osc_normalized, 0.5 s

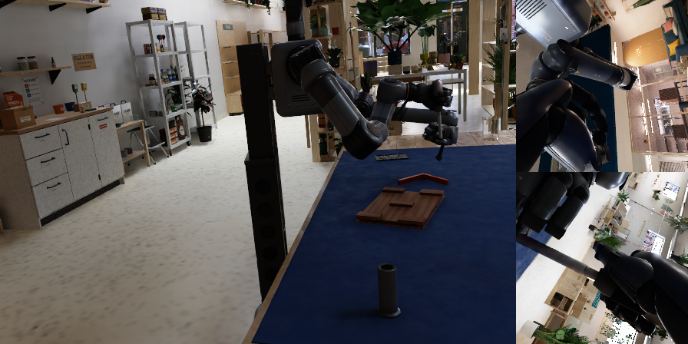R 554 -95 329, 75 -61 -25, 63 78 0, 0, tips 66 96 78, 24 37 81, 6 31 72, -12 27 66. L 518 -67 201, 8 -99 -6, 86 10 -50, 0, tips 17 -40 107, 24 -52 109, 6 -44 68, -13 -41 60. Base. Camera 38 -1691 576, -10 96 -25, 99 7 -11

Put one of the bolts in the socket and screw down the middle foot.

[0.000, 0.000, 0.000, 0.000, 0.000, 0.000, 1.00, 0.000, 0.000, 0.000, 0.000, 0.000, 0.000, 0.000, 0.000, 0.000, 0.000, 0.000, 0.000, 0.004, -0.001, 0.001, 0.000, 0.000, 0.000, 0.92, -0.001, 0.045, 0.001, 0.001, -0.046, 0.001, 0.000, 0.000, 0.033, -0.001, 0.007, 0.030, 0.000, 0.000, 0.000]
